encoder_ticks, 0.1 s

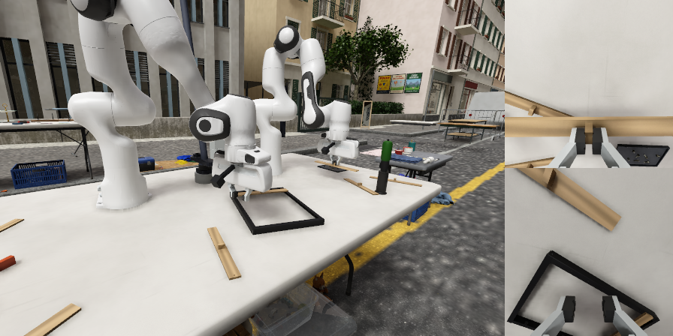R joints -18 18 45 144 -29 26 -53, 453 -124 95, -1 0 -100, -97 -26 1, 30. L joints -139 7 107 166 -25 18 -98, 365 504 98, -1 1 -100, -100 0 1, 7. Camera 1008 -523 355, -76 61 -25, 62 78 2
1839,2255,2559,3686,1718,2346,1442,30,468,2128,3271,3937,1764,2248,929,7

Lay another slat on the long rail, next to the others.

1825,2264,2510,3676,1722,2335,1489,30,430,2172,3357,3971,1675,2254,1145,0
